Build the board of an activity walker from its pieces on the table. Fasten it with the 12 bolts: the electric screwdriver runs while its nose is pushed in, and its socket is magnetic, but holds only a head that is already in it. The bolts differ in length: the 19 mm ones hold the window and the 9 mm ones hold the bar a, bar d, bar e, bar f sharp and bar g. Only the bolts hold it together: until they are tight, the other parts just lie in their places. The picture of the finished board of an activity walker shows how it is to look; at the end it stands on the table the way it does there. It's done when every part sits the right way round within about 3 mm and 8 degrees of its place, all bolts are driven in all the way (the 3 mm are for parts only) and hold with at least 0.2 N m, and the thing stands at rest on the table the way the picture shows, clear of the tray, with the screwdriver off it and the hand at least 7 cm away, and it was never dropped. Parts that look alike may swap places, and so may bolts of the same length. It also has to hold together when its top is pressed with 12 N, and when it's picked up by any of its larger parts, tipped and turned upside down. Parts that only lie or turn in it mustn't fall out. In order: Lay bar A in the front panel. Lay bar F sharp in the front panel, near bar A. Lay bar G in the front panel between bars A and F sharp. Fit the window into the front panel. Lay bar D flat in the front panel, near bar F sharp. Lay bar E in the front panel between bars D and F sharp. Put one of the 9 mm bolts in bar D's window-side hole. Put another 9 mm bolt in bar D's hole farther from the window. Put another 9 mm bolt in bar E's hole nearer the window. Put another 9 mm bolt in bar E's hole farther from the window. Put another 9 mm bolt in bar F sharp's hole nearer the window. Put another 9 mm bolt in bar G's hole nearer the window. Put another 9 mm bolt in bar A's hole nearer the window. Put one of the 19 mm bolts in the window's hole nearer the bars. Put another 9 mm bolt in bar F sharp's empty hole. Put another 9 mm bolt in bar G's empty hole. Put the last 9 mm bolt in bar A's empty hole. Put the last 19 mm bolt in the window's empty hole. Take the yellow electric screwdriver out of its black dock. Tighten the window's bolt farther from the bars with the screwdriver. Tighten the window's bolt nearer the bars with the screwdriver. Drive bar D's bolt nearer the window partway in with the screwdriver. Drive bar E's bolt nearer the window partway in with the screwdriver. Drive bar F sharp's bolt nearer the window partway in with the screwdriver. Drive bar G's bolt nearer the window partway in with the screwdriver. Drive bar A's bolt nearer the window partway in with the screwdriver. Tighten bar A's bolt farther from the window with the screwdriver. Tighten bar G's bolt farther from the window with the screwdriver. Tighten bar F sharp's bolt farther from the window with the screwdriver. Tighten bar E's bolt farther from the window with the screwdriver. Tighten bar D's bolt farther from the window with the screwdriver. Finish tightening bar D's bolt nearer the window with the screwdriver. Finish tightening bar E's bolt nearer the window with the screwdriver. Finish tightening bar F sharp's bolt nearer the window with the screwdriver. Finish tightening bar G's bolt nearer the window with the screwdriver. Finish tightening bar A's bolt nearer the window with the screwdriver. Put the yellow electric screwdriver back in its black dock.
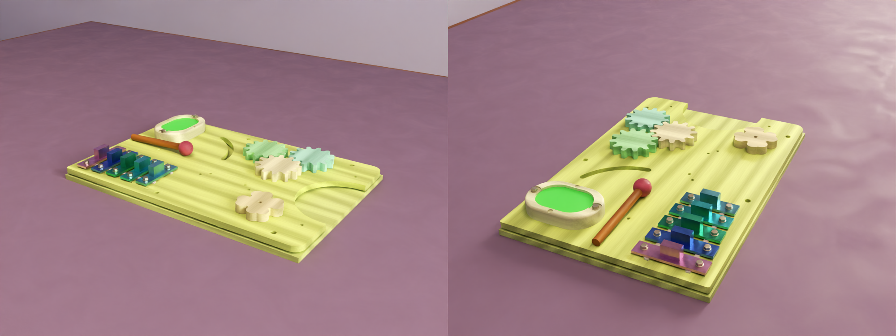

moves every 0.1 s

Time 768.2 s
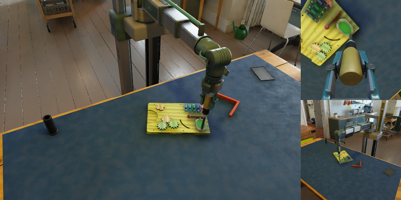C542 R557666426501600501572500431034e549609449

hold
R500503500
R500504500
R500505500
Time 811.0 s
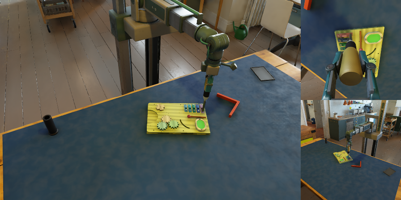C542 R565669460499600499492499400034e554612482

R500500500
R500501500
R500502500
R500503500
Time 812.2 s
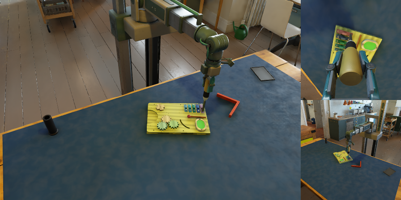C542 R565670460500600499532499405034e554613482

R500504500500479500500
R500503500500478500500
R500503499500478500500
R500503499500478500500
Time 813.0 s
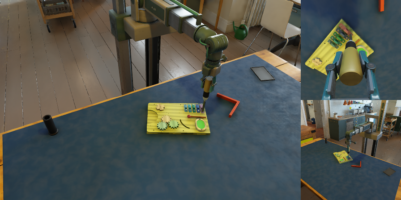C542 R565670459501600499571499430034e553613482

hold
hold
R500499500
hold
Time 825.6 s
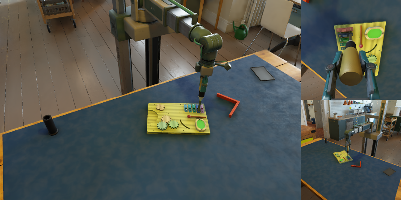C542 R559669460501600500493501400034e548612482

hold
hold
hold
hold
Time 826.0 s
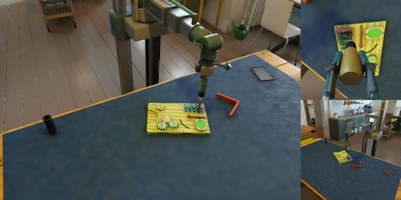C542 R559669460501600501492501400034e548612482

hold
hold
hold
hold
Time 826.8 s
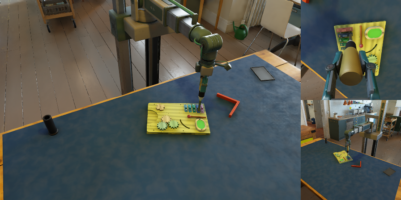C542 R559669460501600501492501400034e548612482

R500502500
R500503500
R500504500500495500500
R500505500500487500500
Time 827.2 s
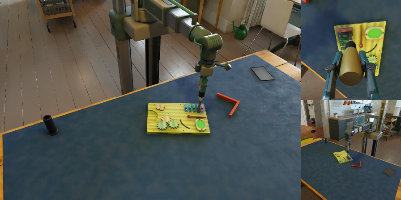C542 R559669460501600501493501400034e548612482

R500504500500481500500
R500503499500479500500
R500503499500479500500
R501504499500478500500
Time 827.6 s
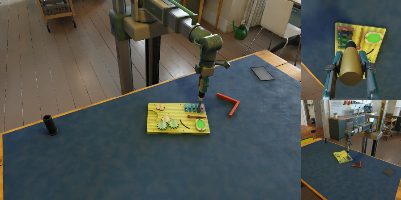C542 R559670459501600501515500401034e548613481

R501504500500478500500
R501503500500478501500
R501503499500479500500
R501503499500478500500
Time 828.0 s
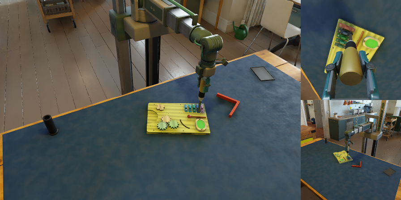C542 R559670459501600501540500408034e549613481

R501503499500478500500
R501503499500478500500
R501503500500478500500
R501502500500479500500
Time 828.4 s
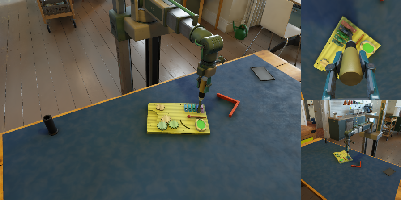C542 R559670459500600501561500421034e549613481

R501500500500484500500
R501497500
R500497500
hold
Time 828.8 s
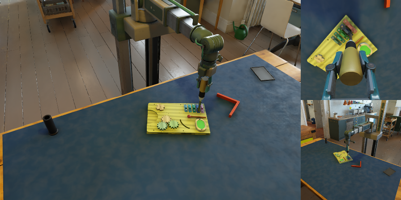C542 R559670459500600501572501430034e549612481

hold
hold
hold
hold
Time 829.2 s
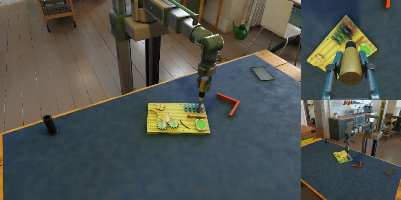C542 R559670459500600501572500430034e549612481

hold
hold
hold
hold
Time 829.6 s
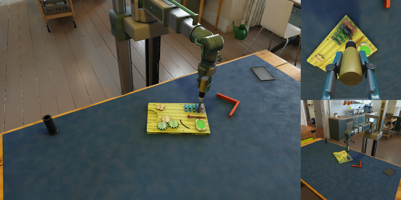C542 R559670459500600501572500430034e549612481

hold
hold
hold
hold
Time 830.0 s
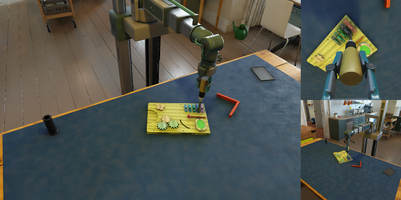C542 R559670459500600501572500430034e549612481

hold
hold
hold
hold
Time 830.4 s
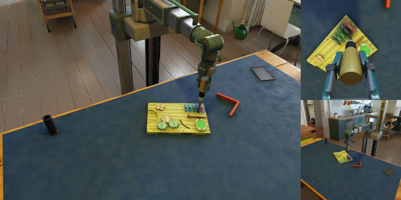C542 R559670459500600501572500430034e549612481

hold
hold
hold
hold
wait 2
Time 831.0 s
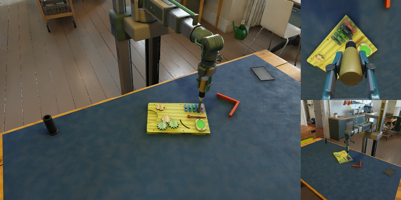C542 R559670459500600501572500430034e549612481

hold
hold
hold
hold
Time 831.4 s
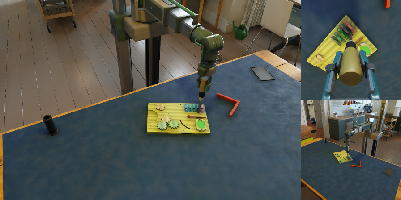C542 R559670459500600501572500430034e549612481

hold
hold
hold
hold
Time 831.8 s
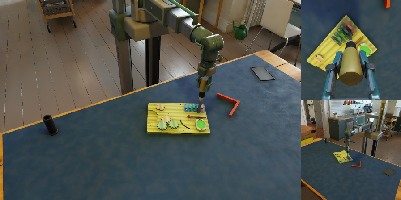C542 R559670459500600501572500430034e549612481

hold
hold
hold
hold
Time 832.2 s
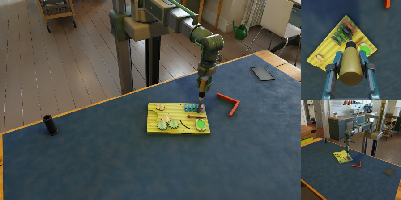C542 R559670459500600501572500430034e549612481

hold
hold
hold
hold
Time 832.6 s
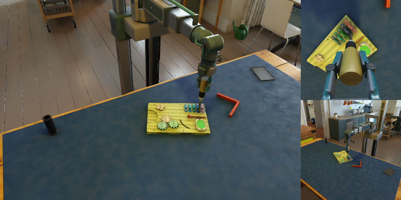C542 R559670459500600501572500430034e549612481

hold
hold
hold
hold
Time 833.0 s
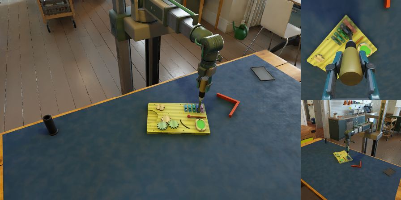C542 R559670459500600501572500430034e549612481

hold
hold
hold
hold
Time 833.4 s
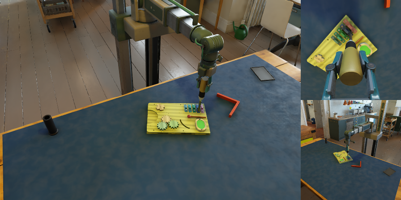C542 R559670459500600501572500430034e549612481

hold
hold
R500499501
R499499502499500500500
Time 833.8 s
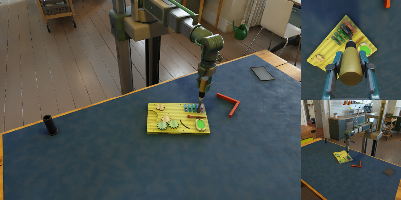C542 R559670459500600501572500430034e549612481

R497499504497500498500
R494500508495499496500
R490500511492499493500
R487501514491500491500
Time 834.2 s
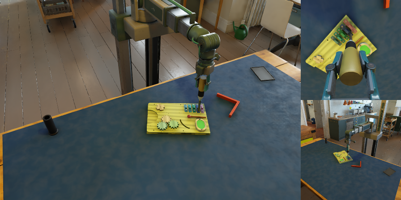C542 R558670461504600496572494431034e545612486

R485502514490500490500
R484503514490500489500
R485504514490500489500
R485505514490500489500
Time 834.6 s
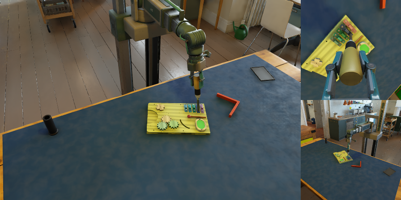C542 R552671466517597484570477433034e534614498

R486505514490500490500
R487505513491500491500
R490502510493500493500
R494498505
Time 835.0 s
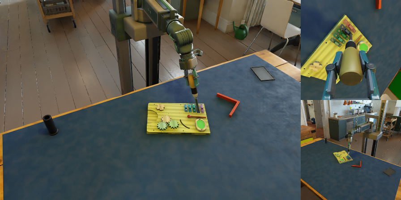C542 R548672471527592473567462436034e525618509

R498491499500500500500
R502484493505500505500
R506481487509500509500
R509479482512500513500
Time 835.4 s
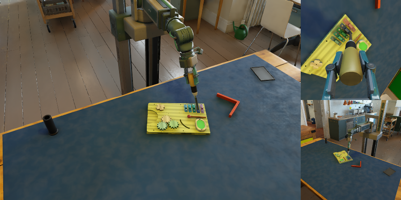C542 R548668469524594477568467435034e526614506

R511482479514500515500
R512486478515500516500
R511491479514500514500
R509495484511500511500
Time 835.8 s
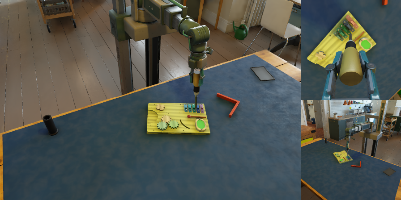C542 R552663462507600493572491431034e539607489

R505497490507500507500
R502498495
hold
hold
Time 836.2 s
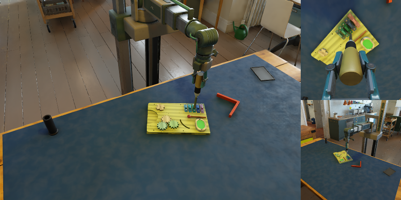C542 R553663459500600500572499431034e543607482

hold
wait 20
R500500501
R501501501
R501502501
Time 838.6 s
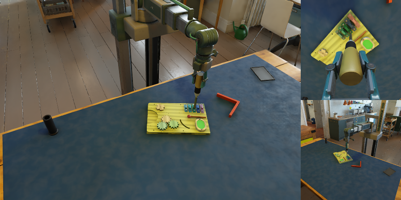C542 R553663459501600499572499431034e543607483

R501503501
R500503502
R501503503499500500500
R501505503
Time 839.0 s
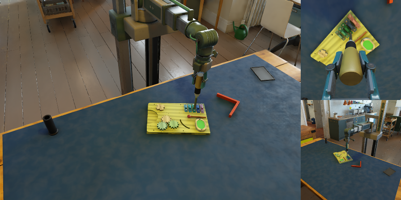C542 R554665460501600499572499431034e544608483

R501507502
R500507501
R501505501
R501504501
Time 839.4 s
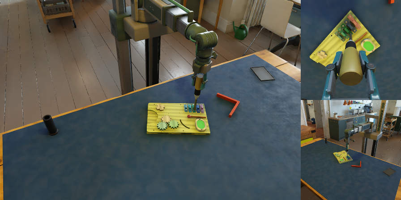C542 R554667460501600498572499431034e544610484

R501504501
R500504501
R500503501
R500502500500507500500
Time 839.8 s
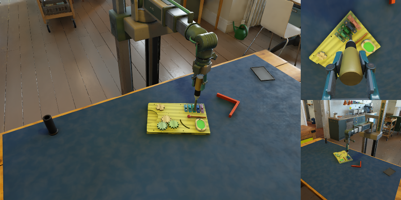C542 R554668461501600498572499431034e544611484

R500501500500515500500
R500500500500522500500
R500500500500524500500
R500500500500525500500
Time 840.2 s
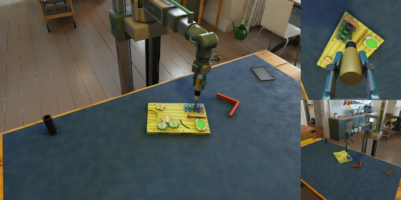C542 R554669461500600498553499415034e544612484

R500500500500525500500
R499500500500525500500
R500500501500525500500
R500499501500525500500
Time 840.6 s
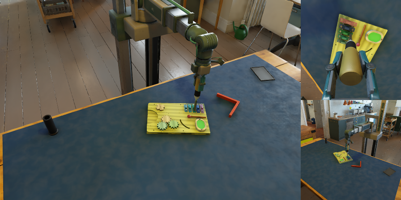C542 R554669461500600499526499403034e544612484

R500499501500525500500
R500499500500525500500
R500499500500524500500
R500498500500518500500
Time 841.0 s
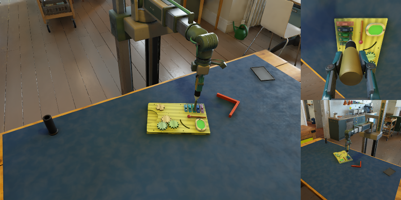C542 R554669461499600499497499400034e544612484

hold
hold
hold
hold
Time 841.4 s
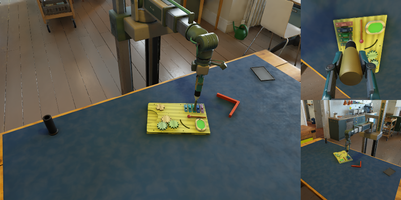C542 R554669461499600499492499400034e545612484

hold
hold
hold
hold
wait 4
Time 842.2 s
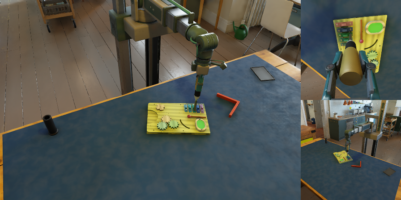C542 R554669461499600499492499400034e545612484

R500499500
R500500500
R500502500
R500503500
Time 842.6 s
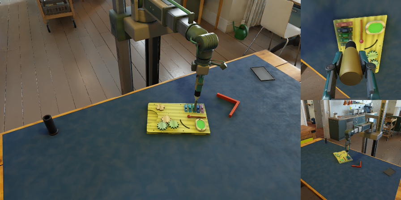C542 R554669461499600499492499400034e545612484

R500504500500495500500
R500505500500488500500
R500505500500482500500
R500504500500480500500
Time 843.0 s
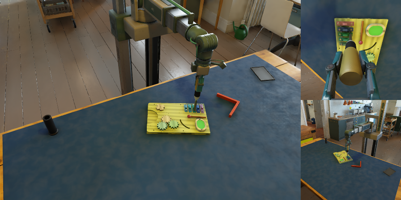C542 R554670461499600499506499400034e544613484

R500504500500479500500
R500503500500478500500
R500503500500478500500
R500503499500478500500
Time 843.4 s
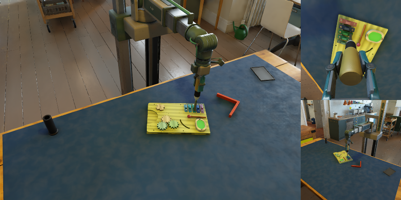C542 R554670461500600498530498405034e544613485

R500503499500478500500
R500503499500478500500
R500503499500478500500
R500503500500479500500
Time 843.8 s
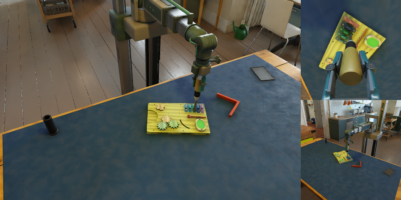C542 R554670461500600498554498416034e544613484

R500503500500479500500
R500502500500479500500
R501501500500483500500
R501498500
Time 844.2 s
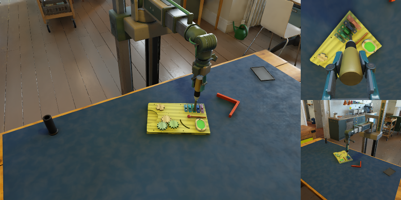C542 R554670461501600498571498429034e544613484

R501498500
hold
R500499500500499500500
hold
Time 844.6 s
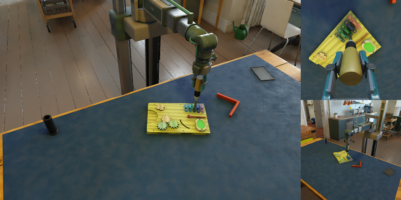C542 R554670461500600498572499431034e544612484

hold
hold
hold
hold
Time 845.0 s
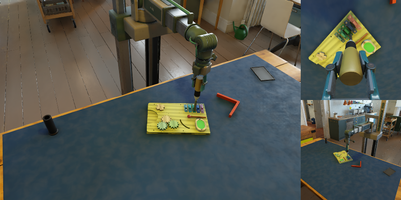C542 R554669461501600498573499431034e544612484

hold
hold
hold
hold
